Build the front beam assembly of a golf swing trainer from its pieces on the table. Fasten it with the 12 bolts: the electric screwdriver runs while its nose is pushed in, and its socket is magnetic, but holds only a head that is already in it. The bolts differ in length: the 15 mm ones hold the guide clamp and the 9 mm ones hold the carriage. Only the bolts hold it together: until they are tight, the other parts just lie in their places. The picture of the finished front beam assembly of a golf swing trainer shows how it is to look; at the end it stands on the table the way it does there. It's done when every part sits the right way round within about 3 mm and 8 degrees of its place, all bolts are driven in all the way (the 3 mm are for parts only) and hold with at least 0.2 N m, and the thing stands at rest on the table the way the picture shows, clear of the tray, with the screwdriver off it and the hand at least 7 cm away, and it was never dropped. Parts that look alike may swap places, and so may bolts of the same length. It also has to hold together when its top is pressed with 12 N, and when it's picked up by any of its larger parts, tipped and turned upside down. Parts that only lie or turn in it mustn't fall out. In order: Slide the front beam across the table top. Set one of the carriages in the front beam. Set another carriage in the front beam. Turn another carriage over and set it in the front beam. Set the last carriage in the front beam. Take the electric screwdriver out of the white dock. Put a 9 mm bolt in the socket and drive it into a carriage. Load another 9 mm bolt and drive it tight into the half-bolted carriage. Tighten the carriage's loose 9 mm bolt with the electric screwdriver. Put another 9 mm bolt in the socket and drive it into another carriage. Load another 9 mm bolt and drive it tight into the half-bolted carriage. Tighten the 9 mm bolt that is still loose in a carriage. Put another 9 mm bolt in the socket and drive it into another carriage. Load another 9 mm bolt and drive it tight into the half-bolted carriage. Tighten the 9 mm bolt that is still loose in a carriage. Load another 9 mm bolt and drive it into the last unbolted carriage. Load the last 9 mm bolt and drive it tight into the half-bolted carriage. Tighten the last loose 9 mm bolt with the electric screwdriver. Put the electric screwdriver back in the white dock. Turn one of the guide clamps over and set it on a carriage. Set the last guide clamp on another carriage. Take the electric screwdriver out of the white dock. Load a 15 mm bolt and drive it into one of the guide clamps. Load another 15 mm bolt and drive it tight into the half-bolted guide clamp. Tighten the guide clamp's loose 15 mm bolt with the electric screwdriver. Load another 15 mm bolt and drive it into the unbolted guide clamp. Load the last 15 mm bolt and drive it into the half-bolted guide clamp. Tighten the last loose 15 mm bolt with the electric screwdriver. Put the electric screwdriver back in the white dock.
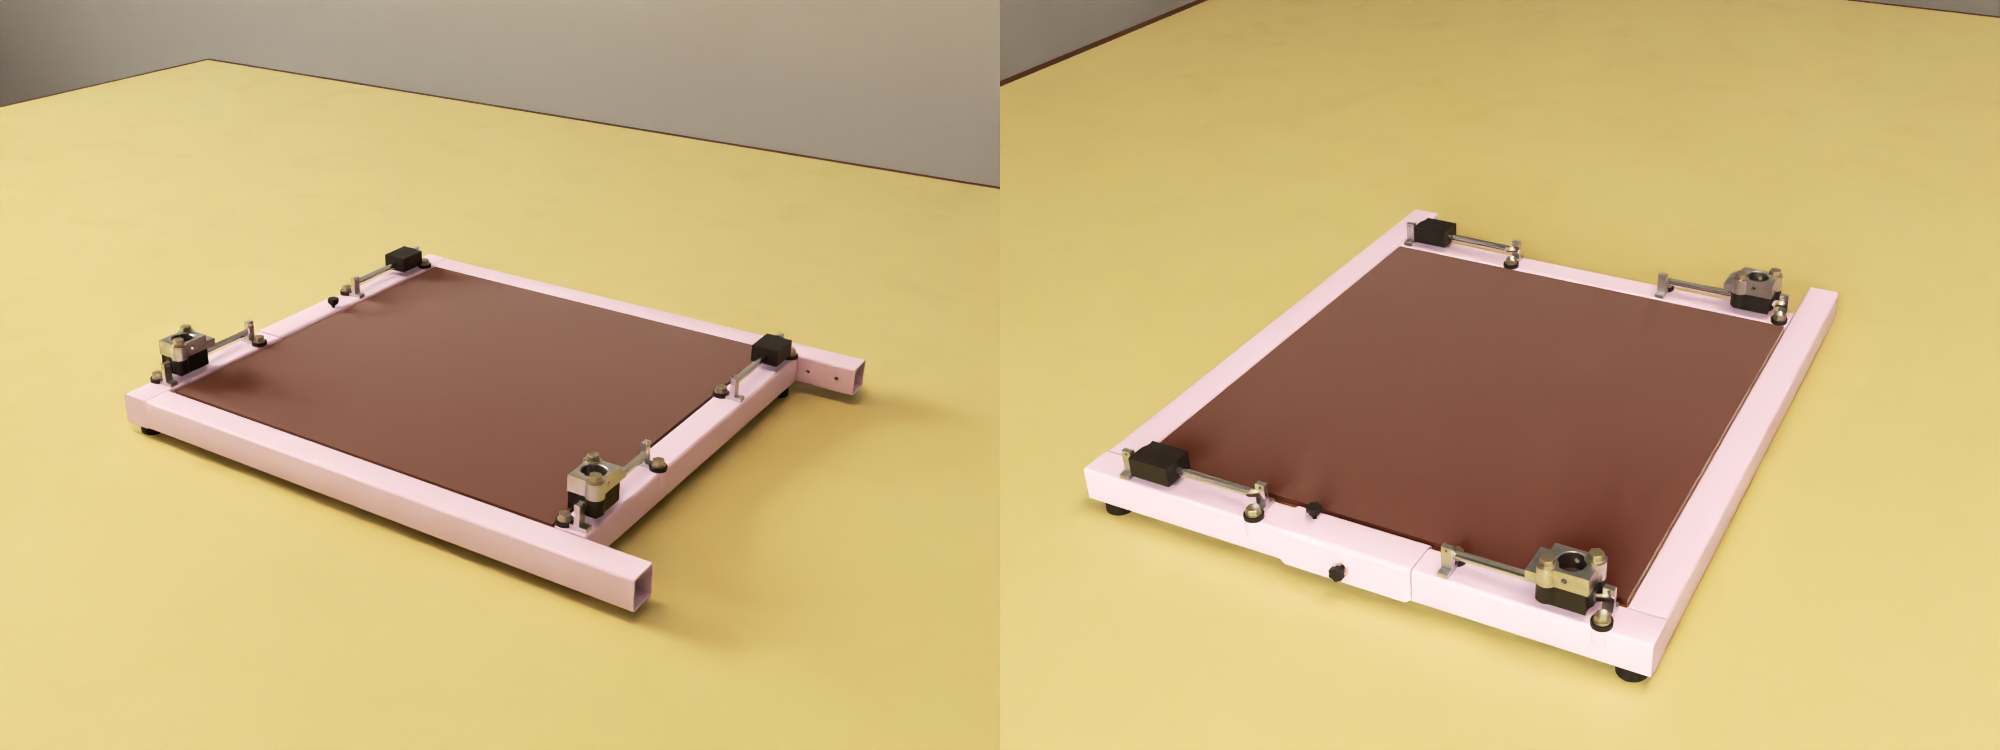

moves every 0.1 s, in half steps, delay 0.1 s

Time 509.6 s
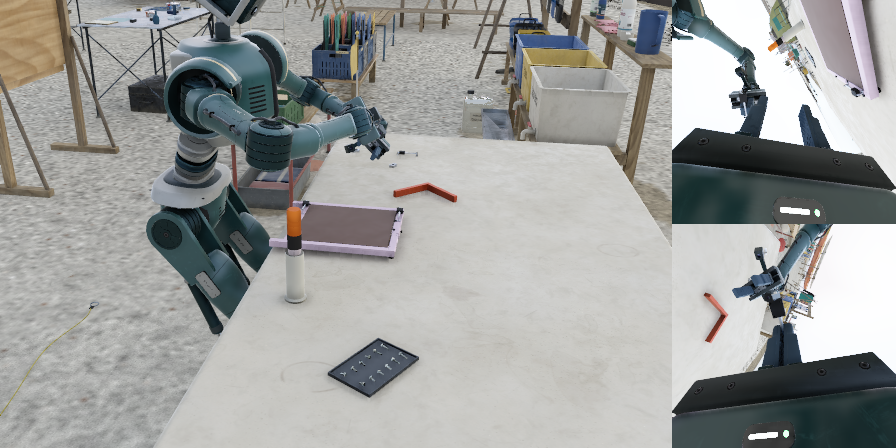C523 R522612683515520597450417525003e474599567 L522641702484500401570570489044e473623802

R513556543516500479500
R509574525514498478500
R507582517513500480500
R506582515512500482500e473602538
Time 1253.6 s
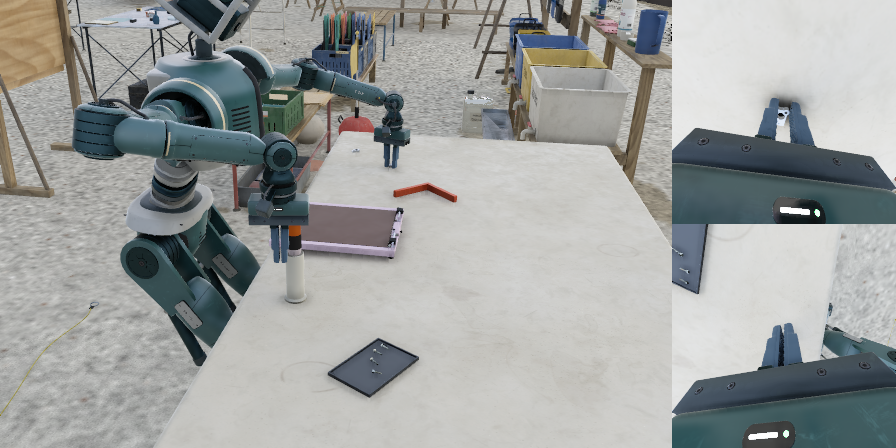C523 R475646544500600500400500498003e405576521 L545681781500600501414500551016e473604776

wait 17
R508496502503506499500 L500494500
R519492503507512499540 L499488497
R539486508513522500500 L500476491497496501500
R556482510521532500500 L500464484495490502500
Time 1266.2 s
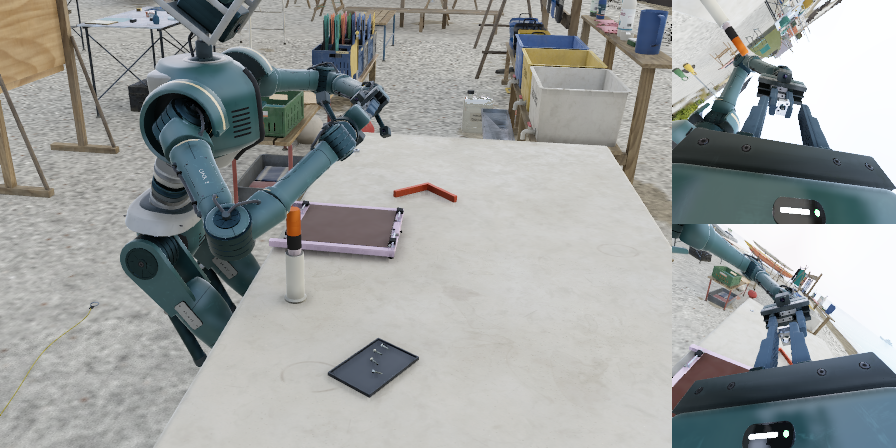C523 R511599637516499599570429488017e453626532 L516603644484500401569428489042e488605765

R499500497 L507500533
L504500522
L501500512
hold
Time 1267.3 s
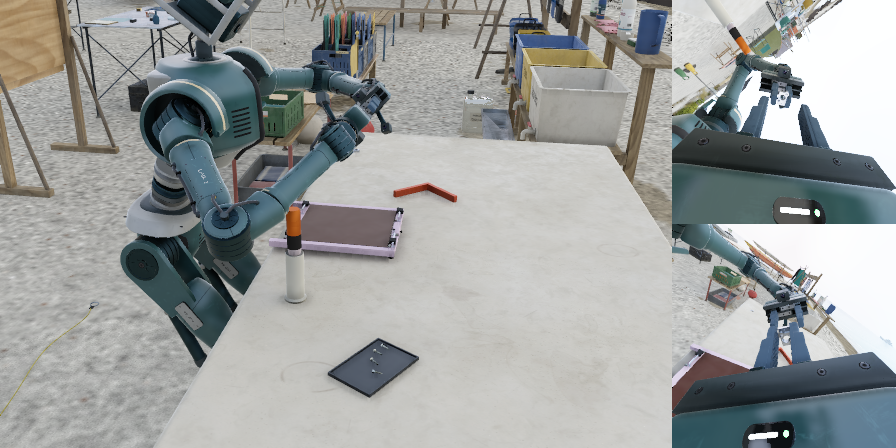C523 R511599637516499599570430488017e453626533 L517603651484501401569429488042e485605769

B500519500
B500515500
hold
hold
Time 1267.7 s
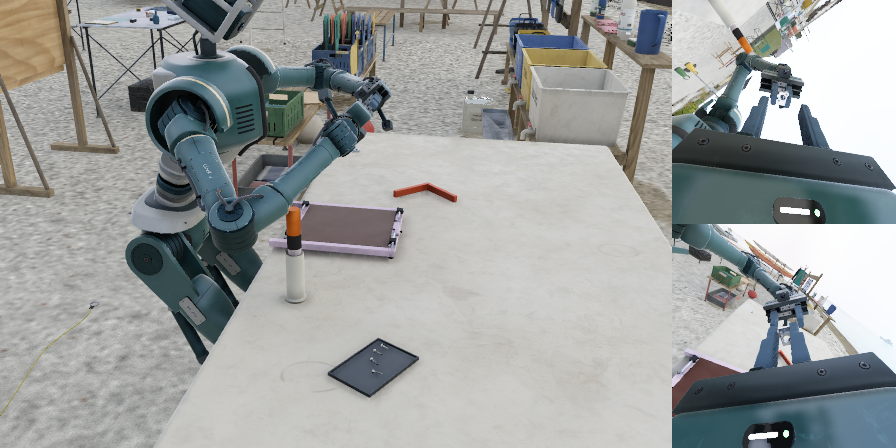C523 R512599644516499599570430488017e454626539 L518603658484500401569429489042e486605775

hold
hold
hold
hold
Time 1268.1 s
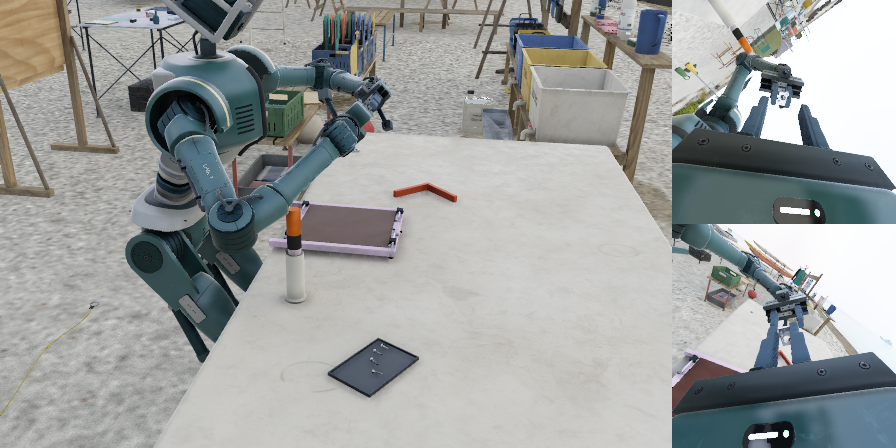C523 R512599643516499599570430488017e454626539 L518603657484500401569429489042e486605775

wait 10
R495504504496500495500 L501502507503500499500
R491508513490498490500 L500508516505500498514
R479514527480498478500 L499516536510500494500
R467520539471496466500 L496524557514500491500
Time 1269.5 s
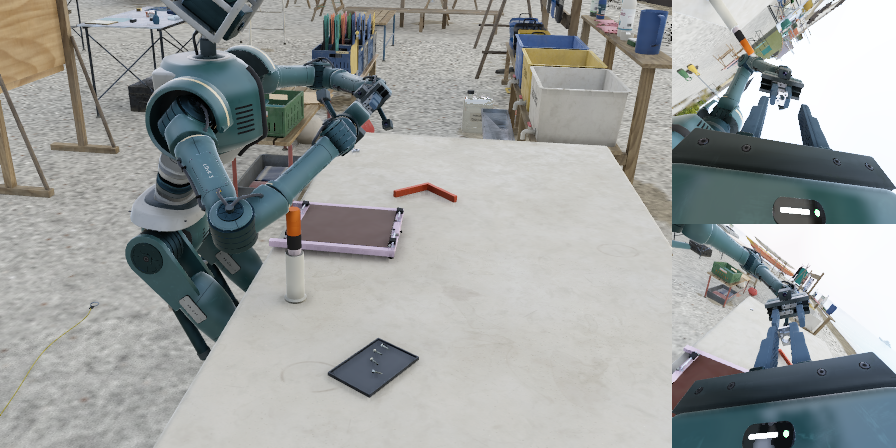C523 R511600645515504599566425492017e455624539 L518604659484503401568428487048e484603777

R459526551459492458500 L494528574518502492500
R454528559453488452500 L496532584522502489500
R453532561452484449500 L498536588523502487500
R453532561452480449500 L498536588523502487500
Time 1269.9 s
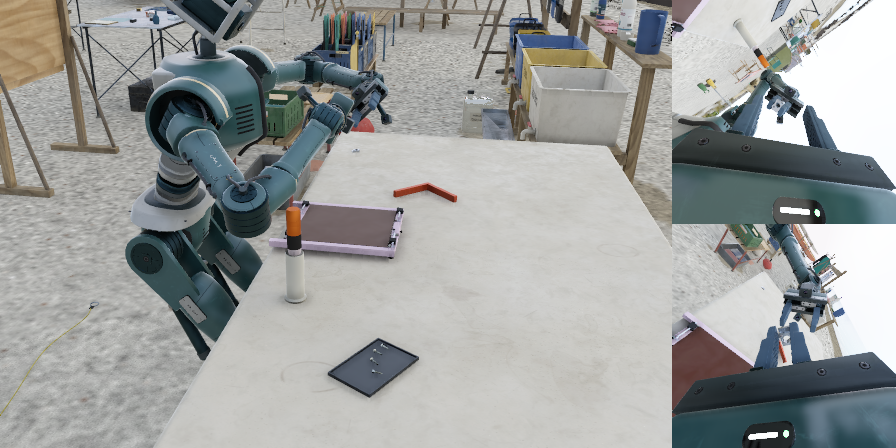C523 R501605657514528595538410521017e466614541 L517610676484518403562426476056e472599785

R452530558451476451500 L496534587525502488500
R452526558452472454500 L494532587525502488500
R453528557453468456500 L495536588522504489500
R454534555454464459500 L500540589522504489500
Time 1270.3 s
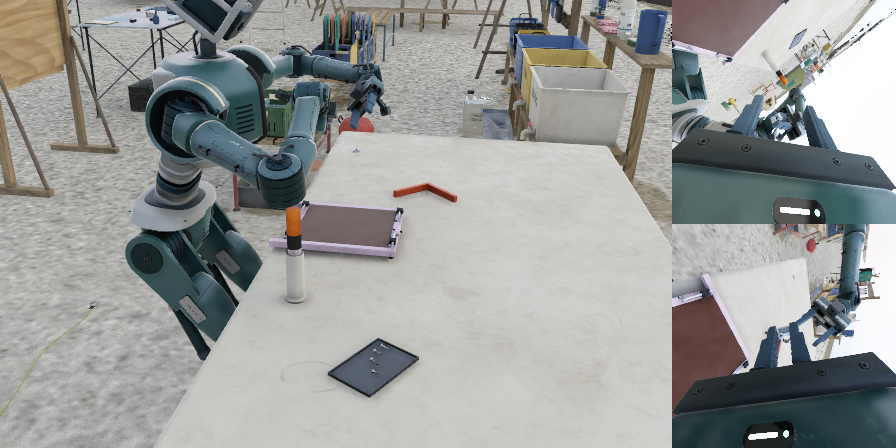C523 R491612670512556582498417556017e483602556 L516618695486536408555426462056e461596789

R460546544455460462500 L502542590524504490500
R469558531454456464500 L502540590525504488500
R481572515454454468500 L499536590525506488500
R489582503455452474500 L496532591524506490500
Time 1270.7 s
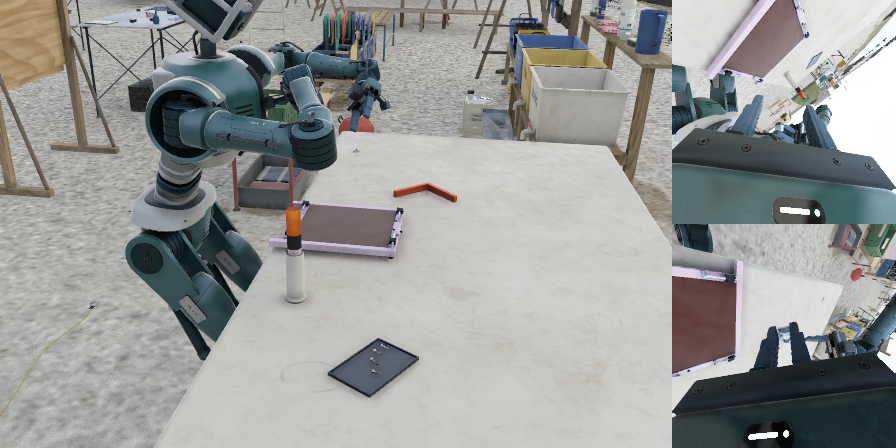C523 R483623679508578562458447573017e493593574 L516626714487552416548429448056e454594791

R491588495456448476500 L493530592524506490500
R490586493457446479500 L492530591524506490500
R493586492458444484500 L493534592524506490500
R496586491459444487500 L496538591524506490500
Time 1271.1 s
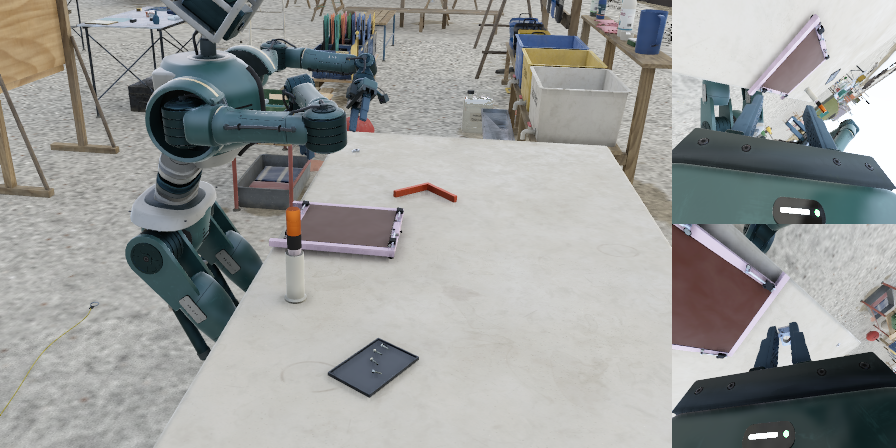C523 R481642678504593536424480562017e497591587 L515633734488567427540436435056e448593792

R495584493459444492500 L498538592525506491500
R494578494462446495500 L498538592525506491500
R495564497470454497500 L499536595524506490500e487504502
R495546497479466500500e500504546 L498536597523506492500
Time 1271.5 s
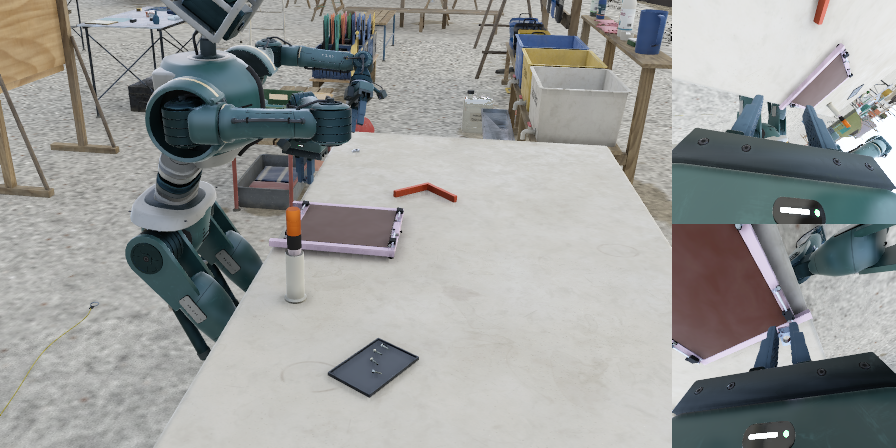C523 R480659677500600508404498529017e498594601 L514641754490580440533446423056e444592792

R495526497488480501500 L496532596524508493500
R497510501496492500500 L493532592524508493500
R498502499498498499500 L493534592525508491500
L495534593525506491500
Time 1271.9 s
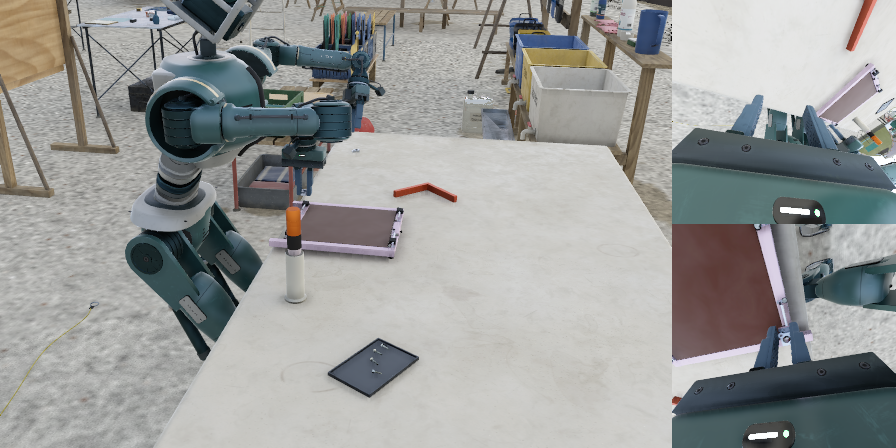C523 R479664677499600500401499517017e498594605 L513648775492589455525458413056e443591792

L496532591524506493500
L499530590525508495500e502508501
L498530592526508494500
L499530595524508493500
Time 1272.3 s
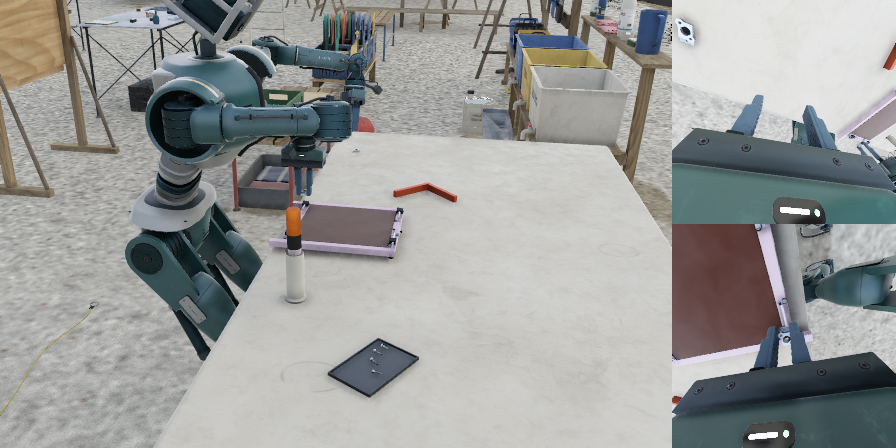C523 R479664676500600500401500517017e498594605 L513655795495596473519474405056e443592792

L497536594525508495500
L500542589525508495500
L502538581523508494500
L501532569521508495500
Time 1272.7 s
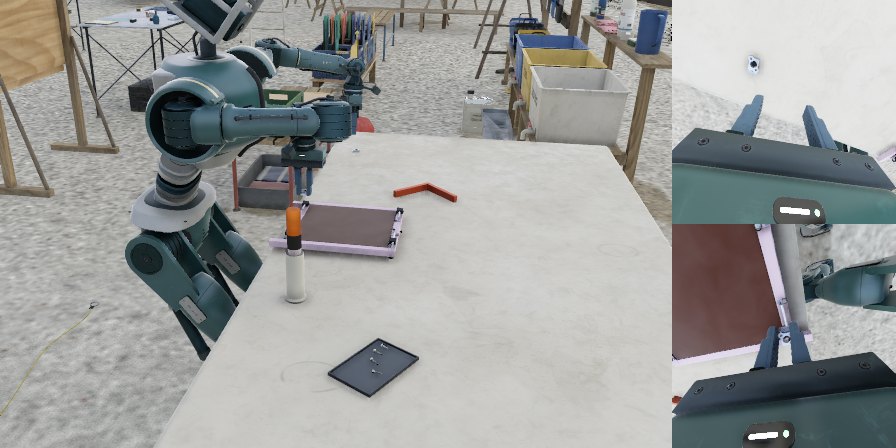C523 R479664676500600500401500517017e498594605 L512663815498599490512491401056e446592792

L500526546515506497500
L498520529510502499500
L499512515505500498500
hold
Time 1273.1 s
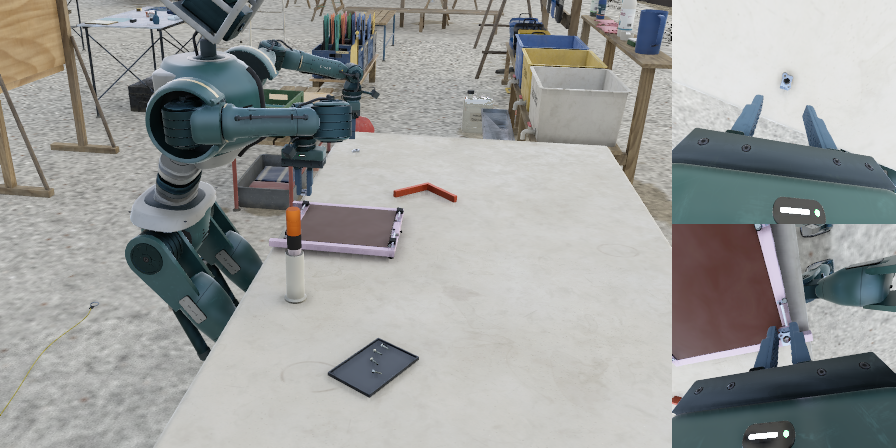C523 R479664676500600500401500517017e498594605 L512668824499600500508500400056e447593792

hold
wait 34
R501502503
R499506506
R500510509
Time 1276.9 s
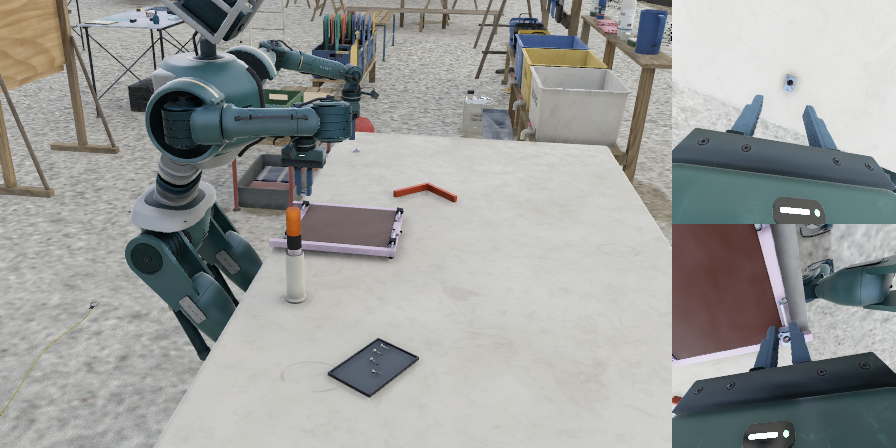C523 R479664677500600500401500517017e498594605 L512668824500600500509500400056e447593792

R501514512
R501518512
R501522510500502500500
R501522507
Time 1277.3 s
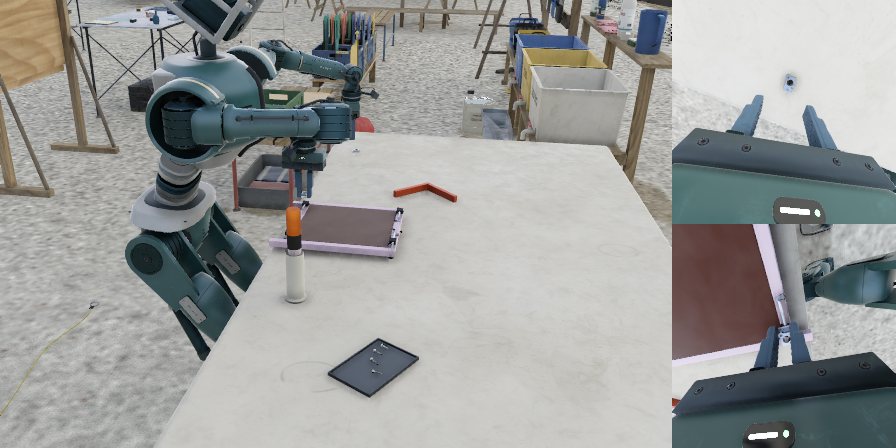C523 R479668679500600500401500517017e498596608 L512668824500600500509500400056e447593792

R502516505
R501512503
R500508500
R500504500
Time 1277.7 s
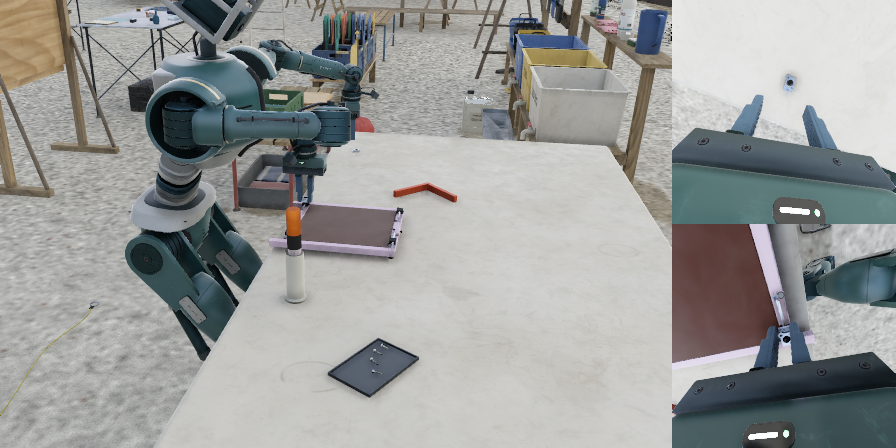C523 R479671680500600500402500518017e498598609 L512668824500600500509500400056e447593792

R500502500
hold
hold
hold
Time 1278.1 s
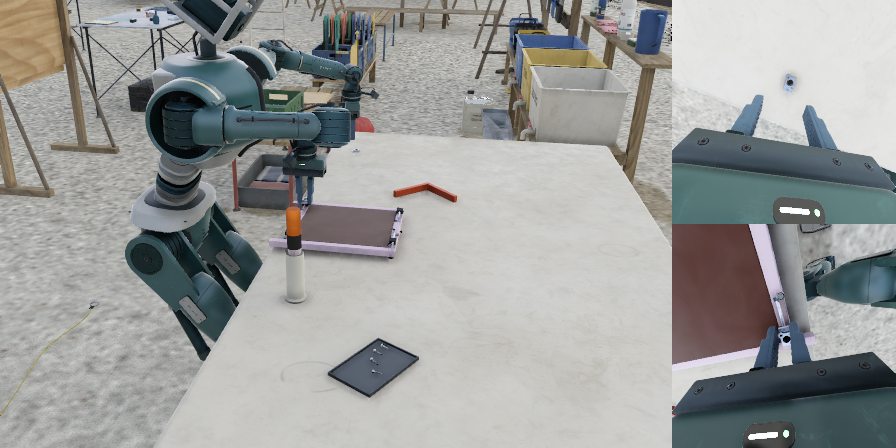C523 R479672680500600500402500518017e498598609 L512668824500600500509500400056e447593792

hold
hold
hold
R501502498
hold
hold
R500502500
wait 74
R500502500500500500515
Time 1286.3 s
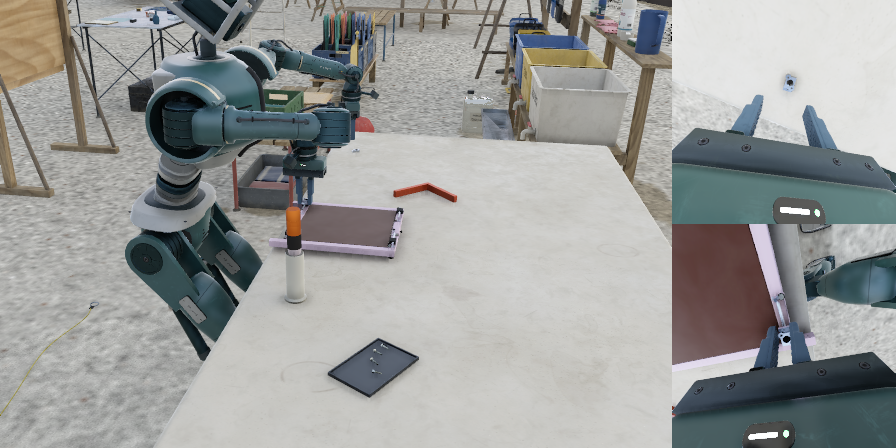C523 R479672680500600500402500518017e498598609 L512668824500600500509500400056e447593792

R500502500500500500510
hold
hold
hold
R500496500 L503504499500502500500
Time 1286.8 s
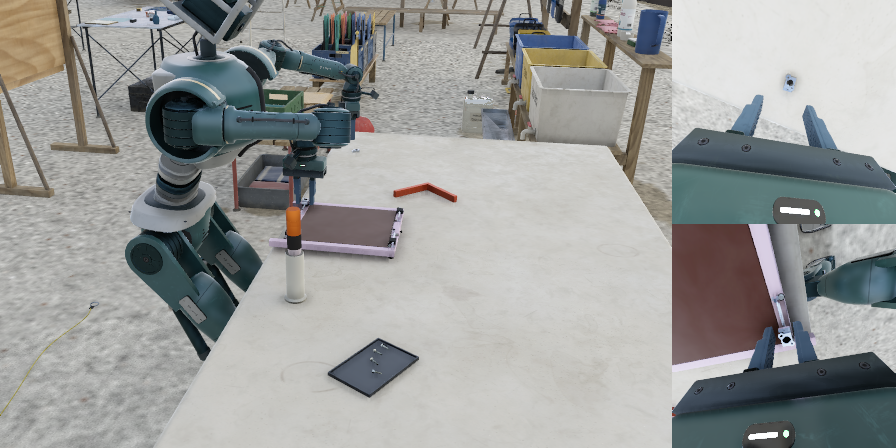C523 R479672680500600500402500518027e498598609 L512668824500600500509500400056e447593792

R500490500 L505510498
R500480500 L506522497500504500500
R501470503 L509530496500506500500
R501466503 L509536496
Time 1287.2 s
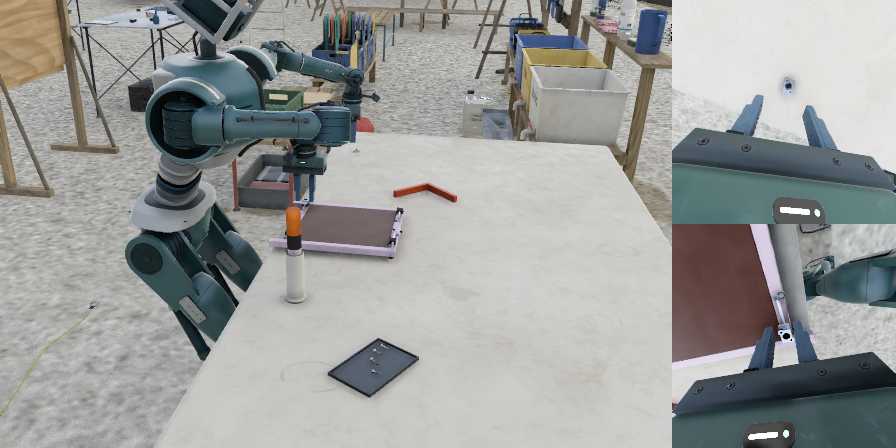C523 R479668680500600500402500518027e498596608 L513673824499600500505500400056e449594792

R502468501 L506538497500504500480
R501476498 L501534498
R500484500 L500526500
R500492500 L500518500
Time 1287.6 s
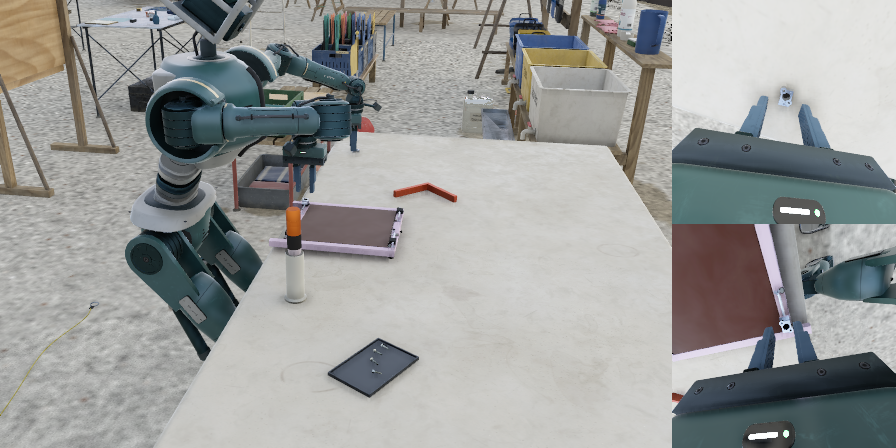C523 R479663680500600500402500518027e498593608 L514680823499600500504500400036e452596791

L500510500
R500500500 L500504500
hold
L500500500500500500464
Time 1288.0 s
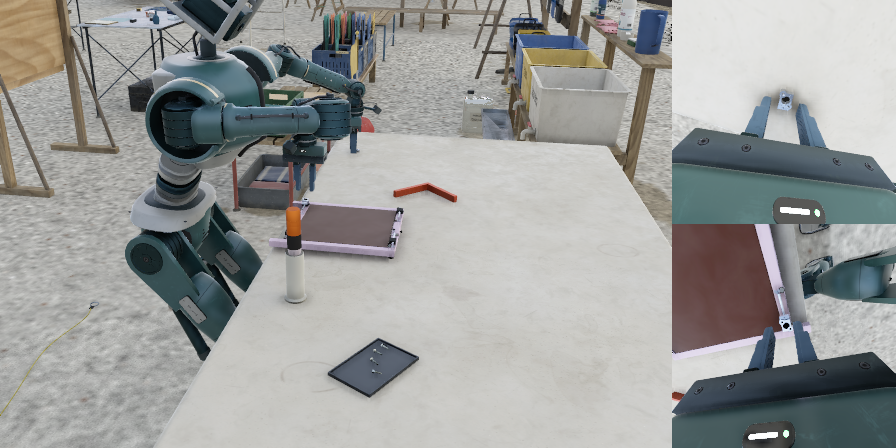C523 R479662680500600500402500518027e498593608 L514681823499600500504500400036e453596791

hold
hold
hold
hold
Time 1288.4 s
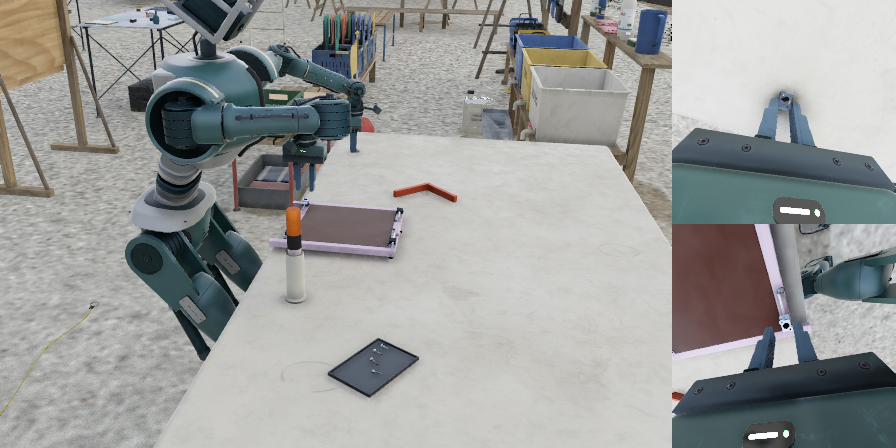C523 R479662680500600500402500518027e498593608 L514681823499600500504500400017e453596791

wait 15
R500494500 L500498500
R498484499500498500500 L500492500
R497468496500496500500 L501480498
R501448494500494500500 L500466491500496500500
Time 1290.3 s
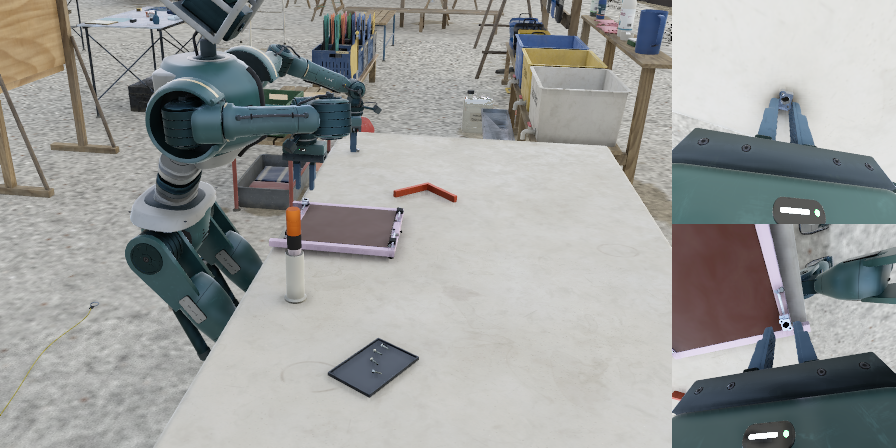C523 R479660680500600500401500517027e498591607 L514680823499600500504500400017e452596791

R505428491500492500500 L503454477500492500500
R503414490500492500500 L506446460500488500500
R501404489500490500483 L510442444500484500500
R503400490499490502500 L511444433500480500500
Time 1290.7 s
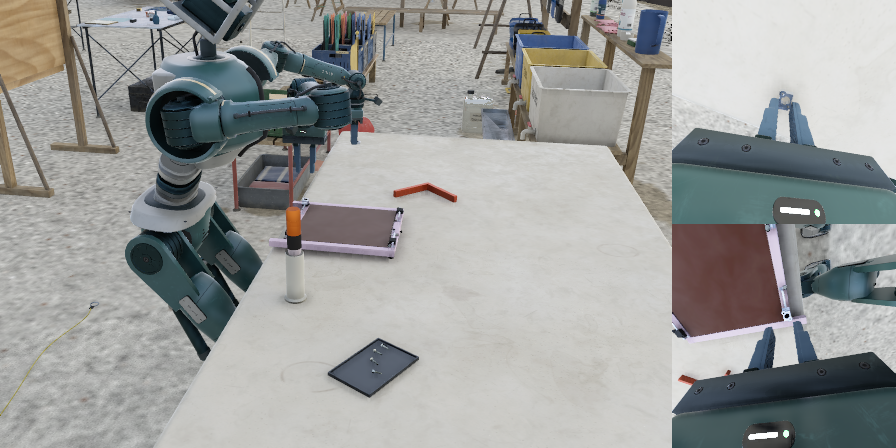C523 R480644678500600500401500511026e497583604 L515670817500600501511501401017e447593792

R504404488497490501500 L514452423500478500500
R506414485498490499500 L517464418497478501500
R506428472500490500500 L519478415497478501500
R508450452500490500500 L517492409499478502500
